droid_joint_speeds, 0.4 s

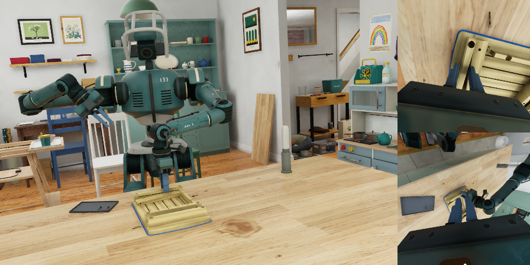R joints 81 70 -67 120 -60 73 -144, 375 -172 290, 1 64 -77, -23 75 62, 10. L joints 71 13 -88 76 73 -84 -14, 491 21 44, 0 0 -100, 97 23 0, 23. Torso joints 371. Base. Camera 1755 25 447, -98 11 -16, 12 99 -8

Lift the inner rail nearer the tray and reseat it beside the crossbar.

[0.00, 0.00, 0.00, 0.00, 0.00, 0.00, 0.00, 0.91, 0.08, -0.07, 0.06, -0.07, 0.05, -0.09, 0.02, 0.79, 0.000, 0.000, 0.000, 0.000]
